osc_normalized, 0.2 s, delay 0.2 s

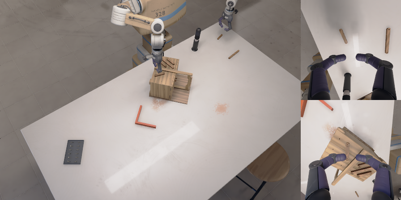R 418 -327 973, 1 0 -100, -96 28 -1, 21, tips 0 -19 130, 0 19 131. L 339 360 881, 0 0 -100, 100 -8 0, 22, tips 0 19 130, 0 -19 131. Base. Camera 1190 -945 2135, -44 33 -84, 59 81 0

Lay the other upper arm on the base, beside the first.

[-0.060, 0.006, 0.062, 0.000, 0.000, 0.000, 0.65, 0.000, 0.000, 0.000, 0.000, 0.000, 0.000, -0.050, 0.044, -0.215, 0.000, 0.010, 0.163, 0.65, 0.000, 0.000, 0.000, 0.000, 0.000, 0.000, 0.000, 0.000, 0.000]
